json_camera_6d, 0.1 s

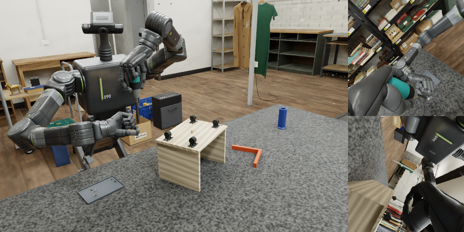R -120 51 979, 97 10 24, -19 -35 92, 0, tips 18 39 106, 20 52 107, 6 44 66, -10 41 59, -21 41 54. L -136 -99 913, 6 94 34, 87 -21 44, 29, tips 15 -20 124, 24 -64 126, 7 -64 125, -10 -43 56, -22 -42 51. Base. Camera 600, -4 -93 -35
{"right": {"position": [-0.120, 0.051, 0.979], "rotation": [-0.173, 0.931, 0.322, -0.194, -0.353, 0.915], "gripper": 0.000, "thumb": [0.018, 0.039, 0.106], "index": [0.020, 0.052, 0.107], "middle": [0.006, 0.044, 0.066], "ring": [-0.010, 0.041, 0.059], "little": [-0.021, 0.041, 0.054]}, "left": {"position": [-0.136, -0.099, 0.913], "rotation": [-0.486, -0.272, 0.830, 0.872, -0.214, 0.440], "gripper": 0.029, "thumb": [0.015, -0.020, 0.124], "index": [0.024, -0.064, 0.126], "middle": [0.007, -0.064, 0.125], "ring": [-0.010, -0.043, 0.056], "little": [-0.022, -0.042, 0.051]}, "base": [0.000, 0.000, 0.000]}

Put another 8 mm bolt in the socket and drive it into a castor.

{"right": {"position": [-0.120, 0.049, 0.979], "rotation": [-0.171, 0.929, 0.330, -0.197, -0.360, 0.912], "gripper": 0.000, "thumb": [0.018, 0.042, 0.105], "index": [0.019, 0.050, 0.106], "middle": [0.006, 0.044, 0.066], "ring": [-0.010, 0.041, 0.060], "little": [-0.021, 0.041, 0.054]}, "left": {"position": [-0.136, -0.100, 0.913], "rotation": [-0.486, -0.272, 0.831, 0.872, -0.214, 0.440], "gripper": 0.014, "thumb": [0.017, -0.046, 0.116], "index": [0.022, -0.050, 0.122], "middle": [0.005, -0.053, 0.120], "ring": [-0.010, -0.043, 0.056], "little": [-0.021, -0.041, 0.051]}, "base": [0.000, 0.000, 0.000]}
